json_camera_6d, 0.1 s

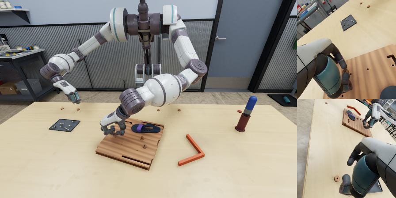R -511 27 921, 6 85 52, 82 26 -51, 16, tips 24 33 133, 26 84 135, 9 54 93. L -174 185 681, 3 85 52, 100 2 -9, 4, tips 24 -41 133, 27 -75 135, 9 -55 81. Base. Camera 550, -3 -85 -52
{"right": {"position": [-0.511, 0.027, 0.921], "rotation": [0.570, -0.460, 0.682, 0.820, 0.259, -0.511], "gripper": 0.016, "thumb": [0.024, 0.033, 0.133], "index": [0.026, 0.084, 0.135], "middle": [0.009, 0.054, 0.093]}, "left": {"position": [-0.174, 0.185, 0.681], "rotation": [0.088, -0.522, 0.848, 0.996, 0.024, -0.089], "gripper": 0.004, "thumb": [0.024, -0.041, 0.133], "index": [0.027, -0.075, 0.135], "middle": [0.009, -0.055, 0.081]}, "base": [0.000, 0.000, 0.000]}

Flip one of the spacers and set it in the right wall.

{"right": {"position": [-0.513, 0.056, 0.944], "rotation": [0.570, -0.442, 0.692, 0.821, 0.274, -0.501], "gripper": 0.015, "thumb": [0.024, 0.033, 0.133], "index": [0.026, 0.083, 0.135], "middle": [0.009, 0.054, 0.092]}, "left": {"position": [-0.174, 0.185, 0.681], "rotation": [0.088, -0.522, 0.848, 0.996, 0.023, -0.089], "gripper": 0.001, "thumb": [0.025, -0.044, 0.132], "index": [0.027, -0.073, 0.134], "middle": [0.009, -0.055, 0.081]}, "base": [0.000, 0.000, 0.000]}
